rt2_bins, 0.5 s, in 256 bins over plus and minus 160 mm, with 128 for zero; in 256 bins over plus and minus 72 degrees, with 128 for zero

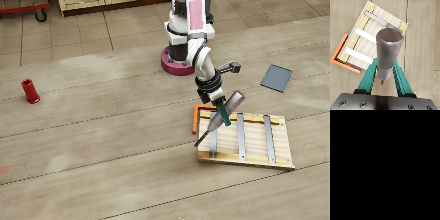R 473 -11 929, 15 36 -92, 99 -3 15, 36. Camera 1045 -352 1668, -65 18 -74, 26 97 0

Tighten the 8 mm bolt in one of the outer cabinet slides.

0 156 167 113 141 134 112 255
